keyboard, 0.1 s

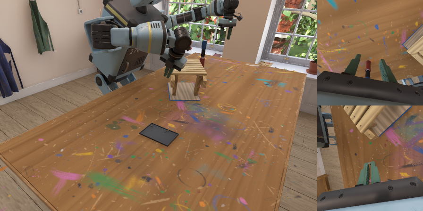R 49 363 927, -23 90 37, 84 37 -39, 6. L 453 282 1411, 0 100 -1, -91 0 -42, 52. Base. Camera 563, 1 50 86, 100 -2 0

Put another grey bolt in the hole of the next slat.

R> d5 r4 w22 i3 q2 l4 x6
